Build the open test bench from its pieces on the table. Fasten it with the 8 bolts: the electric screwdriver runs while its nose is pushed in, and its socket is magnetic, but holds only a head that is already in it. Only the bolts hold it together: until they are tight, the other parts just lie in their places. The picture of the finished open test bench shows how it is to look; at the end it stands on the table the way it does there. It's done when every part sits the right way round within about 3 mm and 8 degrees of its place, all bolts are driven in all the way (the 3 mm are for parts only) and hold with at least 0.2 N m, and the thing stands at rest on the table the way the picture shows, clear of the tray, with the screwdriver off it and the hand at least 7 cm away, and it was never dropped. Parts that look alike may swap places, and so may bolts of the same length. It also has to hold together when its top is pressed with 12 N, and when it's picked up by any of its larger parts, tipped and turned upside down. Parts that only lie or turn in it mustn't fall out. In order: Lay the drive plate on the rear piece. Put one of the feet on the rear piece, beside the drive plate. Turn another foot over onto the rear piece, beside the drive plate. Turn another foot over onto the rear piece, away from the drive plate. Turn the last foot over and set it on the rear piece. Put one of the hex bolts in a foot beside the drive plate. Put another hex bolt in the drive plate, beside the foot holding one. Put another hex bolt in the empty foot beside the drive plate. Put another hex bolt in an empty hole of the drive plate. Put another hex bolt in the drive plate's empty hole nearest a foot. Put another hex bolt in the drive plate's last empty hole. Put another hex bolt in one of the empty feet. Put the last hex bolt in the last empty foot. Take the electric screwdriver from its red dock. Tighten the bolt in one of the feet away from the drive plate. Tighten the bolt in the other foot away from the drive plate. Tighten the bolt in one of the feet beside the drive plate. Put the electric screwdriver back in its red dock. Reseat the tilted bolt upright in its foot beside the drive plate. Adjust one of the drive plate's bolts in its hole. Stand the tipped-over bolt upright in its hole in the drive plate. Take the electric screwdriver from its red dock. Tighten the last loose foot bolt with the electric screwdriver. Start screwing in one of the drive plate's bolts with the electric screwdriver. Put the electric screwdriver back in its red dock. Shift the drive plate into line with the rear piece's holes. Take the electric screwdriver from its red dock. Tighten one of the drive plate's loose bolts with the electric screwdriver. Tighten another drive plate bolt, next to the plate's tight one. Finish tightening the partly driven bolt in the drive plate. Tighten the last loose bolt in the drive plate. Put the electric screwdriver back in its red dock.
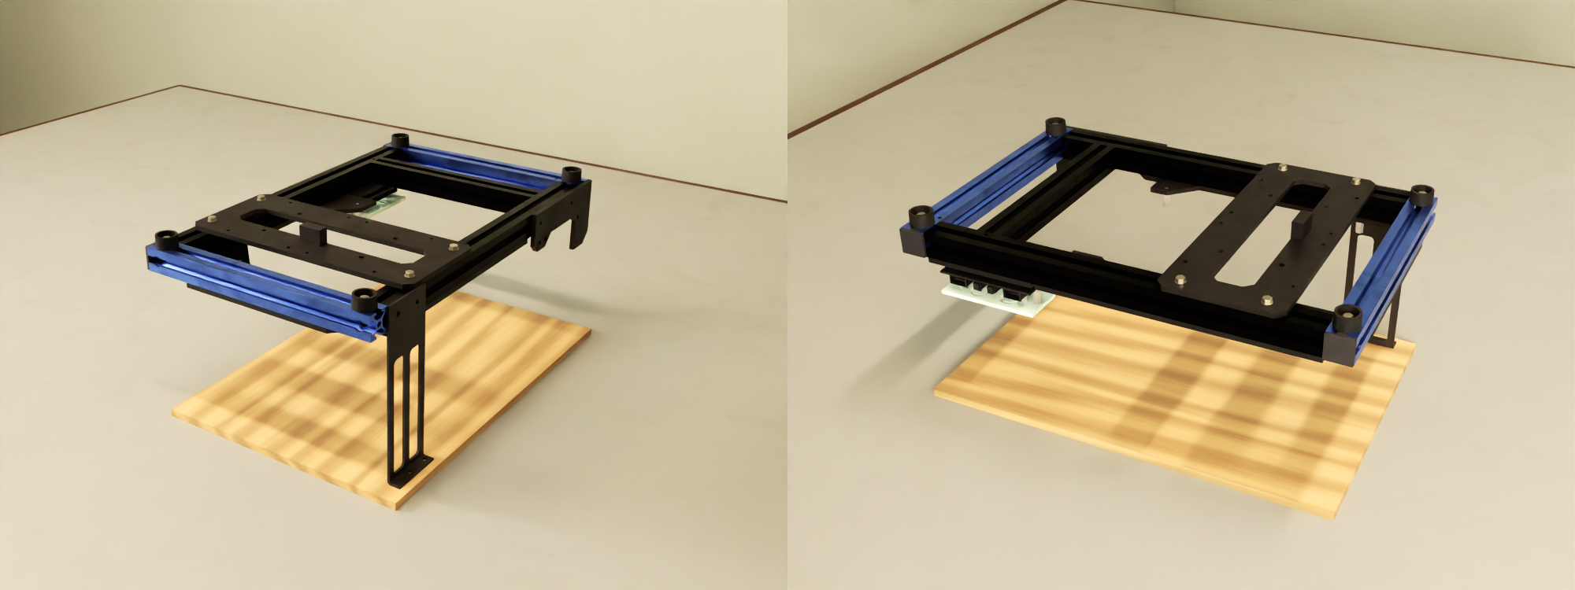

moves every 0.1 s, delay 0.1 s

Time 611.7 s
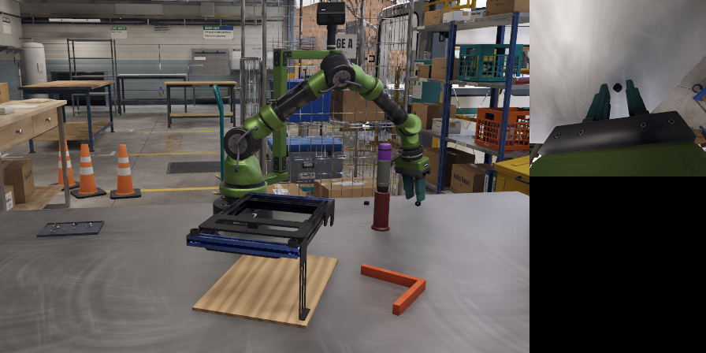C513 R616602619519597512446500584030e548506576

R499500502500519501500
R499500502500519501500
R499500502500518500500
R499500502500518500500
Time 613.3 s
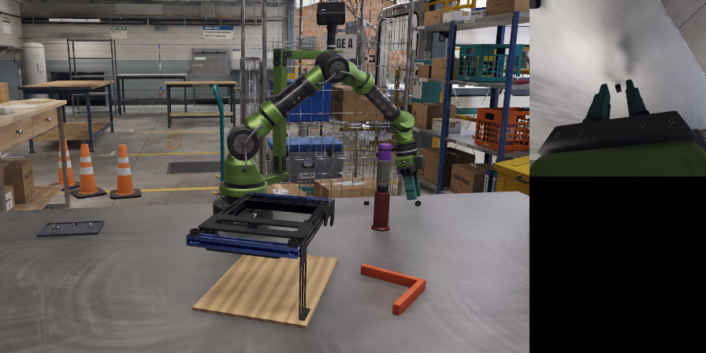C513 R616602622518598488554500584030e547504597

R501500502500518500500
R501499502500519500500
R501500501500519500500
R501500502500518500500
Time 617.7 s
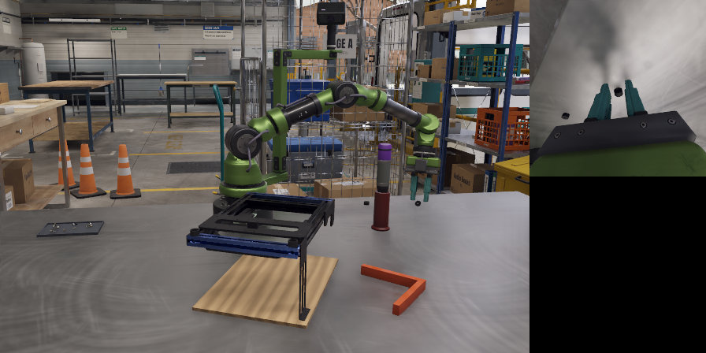C513 R620605623491598481589500455027e556523609

R500503499
R500502500
R500502501
hold
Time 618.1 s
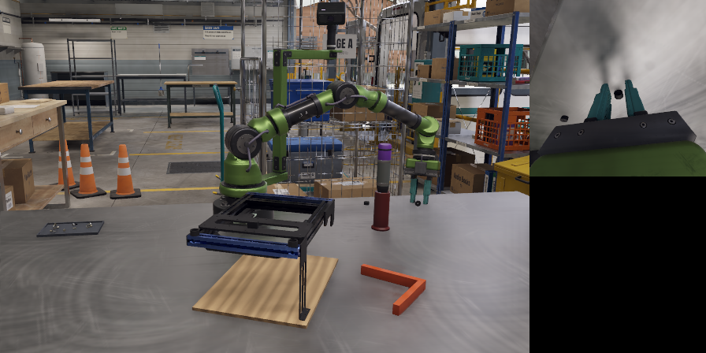C513 R620606622490598481589500454027e556523609

hold
R500500500500500500473
hold
hold
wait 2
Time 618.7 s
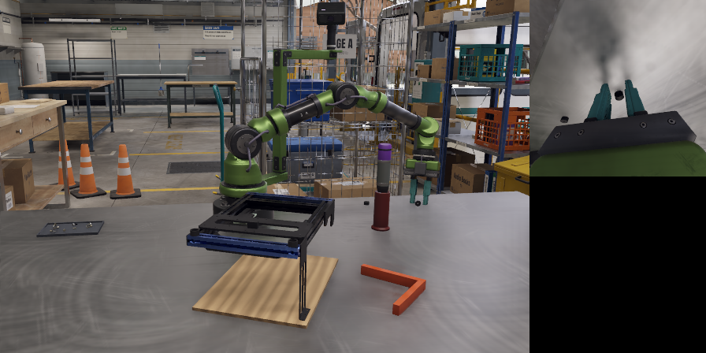C513 R620607623490598481589500454027e556524609

hold
hold
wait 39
R500496500
R499490499
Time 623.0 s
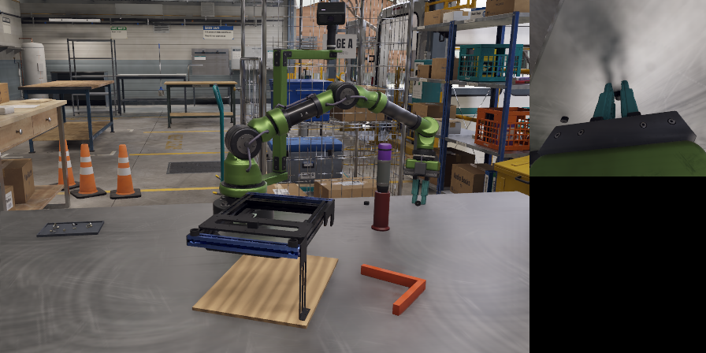C513 R620607623490598481589500454015e556524609

R494485496499498501500
R486482489497493503500
R478482483496489505500
R472484478494487507500
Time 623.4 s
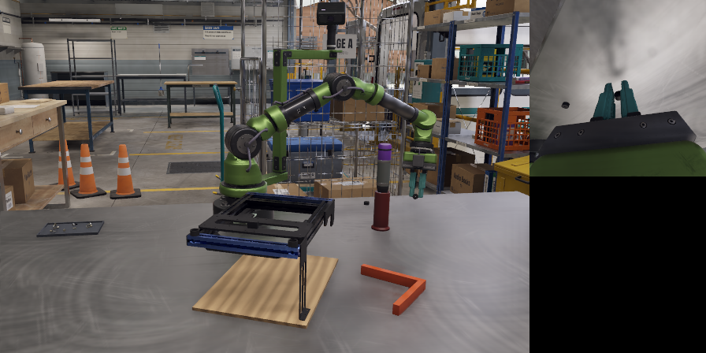C513 R615600619489597478592501461015e554518609

R469486476494486508500
R468487476494486509500e486477492
R469488476494486511500
R470489476494486511500
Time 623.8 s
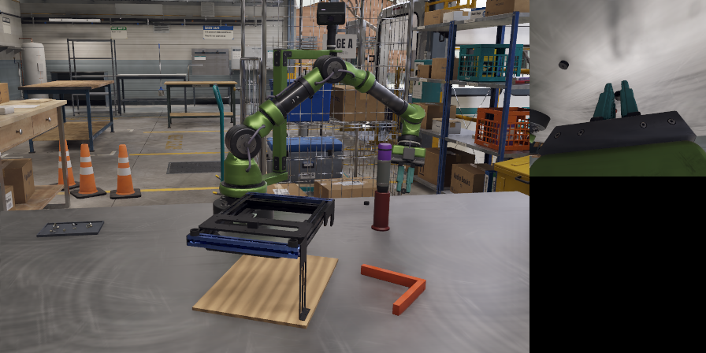C513 R602594609484593467598510481015e547506605

R471489476495486511500
R471489476496487512500
R470489476496488513500
R468489477496488514500
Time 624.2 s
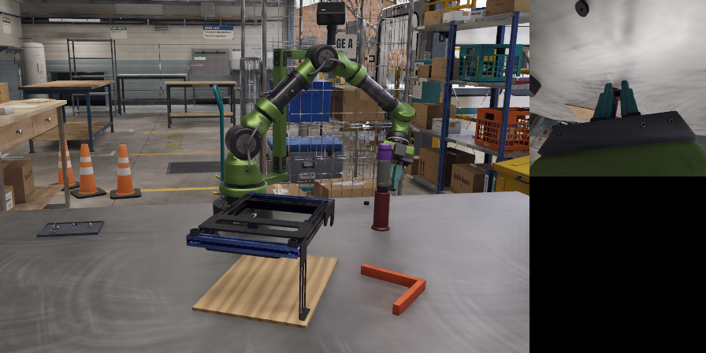C513 R589589598477587456597526500015e541498603

R467489477497488514500
R468488477498488514500
R469487477499489514500
R471489477499490515500
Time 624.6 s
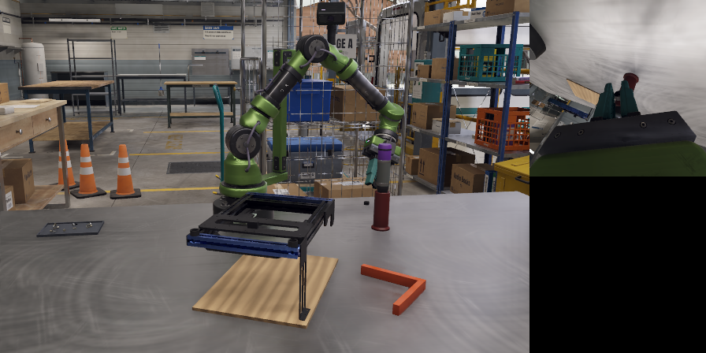C513 R575583588469579448588546516015e534492600

R472490476499490515500
R471489476500491515500
R471489476501491516500
R472490477502491516500
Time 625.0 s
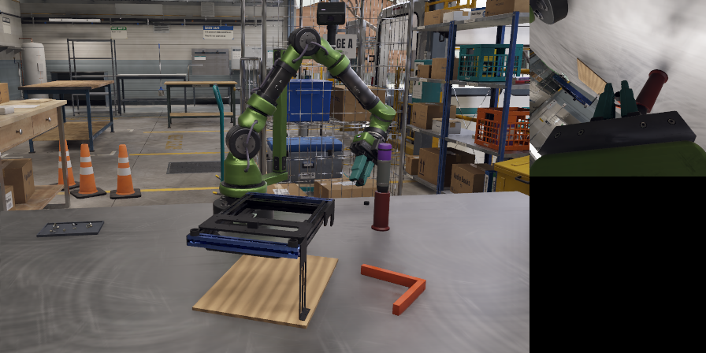C513 R562579577460571442572564528015e528488597

R472490478502492516500
R472491480503493516500
R472491481503493516500
R473491481504493516500
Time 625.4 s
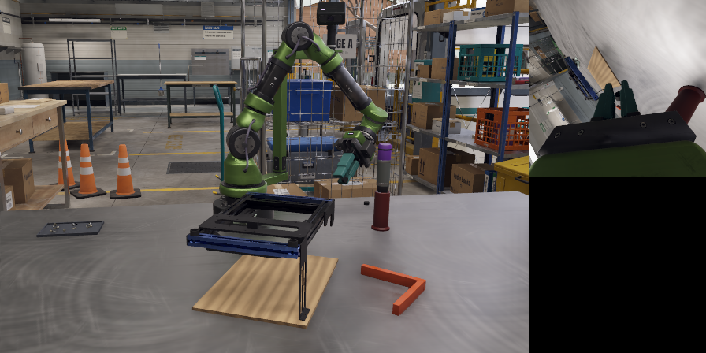C513 R549574567451562439550578539015e523485594

R474491481505494517500
R474491481505495517500
R474492481506495516500
R475492480506495516500
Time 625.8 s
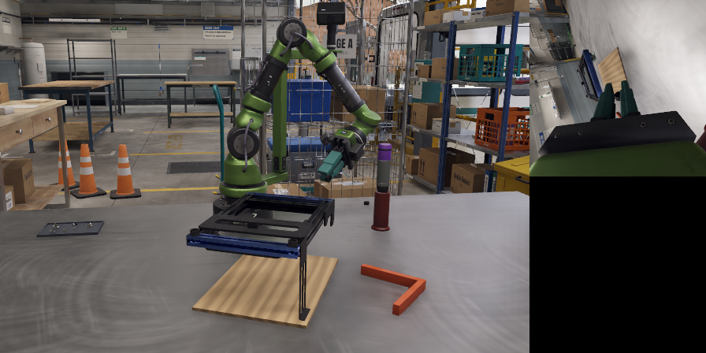C513 R538570558442553438525584549015e519483592

R475493480507495516500
R477493482507496515500
R478493483508496515500
R478493484509497516500
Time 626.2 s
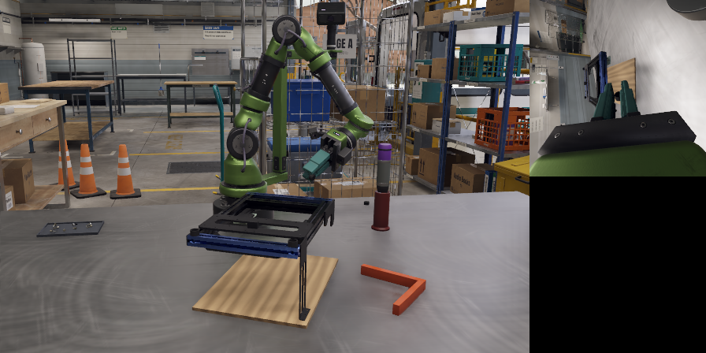C513 R527567550435545439501581559015e516481589

R478493484509497516500
R478493485509497515500
R479494485509498514500
R481495485510498514500
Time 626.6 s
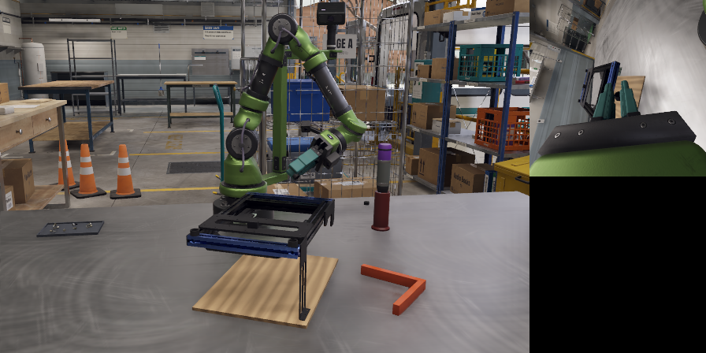C513 R517564542427537442480569569015e514480587

R482495485511498514500
R481495484511499514500
R481496485511499514500
R481497487512499513500
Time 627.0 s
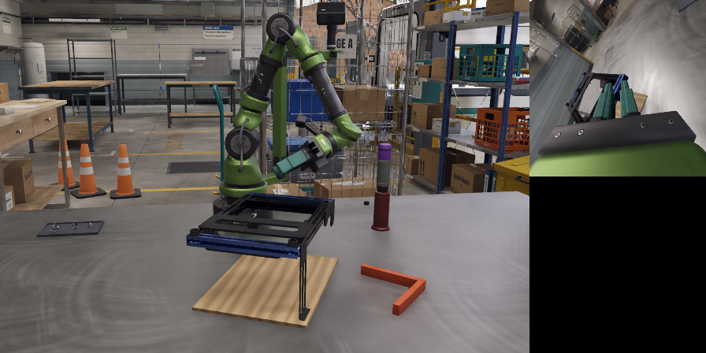C513 R509562535421530446465551579015e514480584

R482498487512499513500
R484498486512499513500
R484498486513500512500
R485498488513500512500
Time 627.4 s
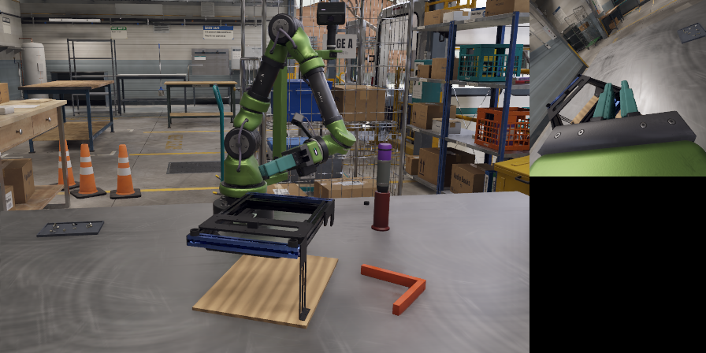C513 R501561529416523450456527586015e516481581

R487499489512500511500
R489502491511500509500
R493506493508500506500
R496509496505500504500
